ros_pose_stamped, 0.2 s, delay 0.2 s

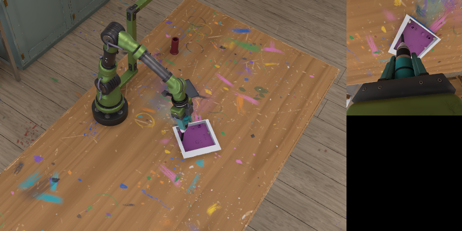R 377 50 169, 26 2 -97, -4 100 1, 41. Camera 841 -889 1657, -29 51 -81, 83 56 6
pose: {position: {x: 0.3773, y: 0.0505, z: 0.1693}, orientation: {x: -0.017, y: 0.991, z: 0.008, w: 0.130}}
gripper: {position: 0.0406}

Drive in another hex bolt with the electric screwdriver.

pose: {position: {x: 0.3771, y: 0.0502, z: 0.1685}, orientation: {x: -0.018, y: 0.992, z: 0.006, w: 0.128}}
gripper: {position: 0.0312}
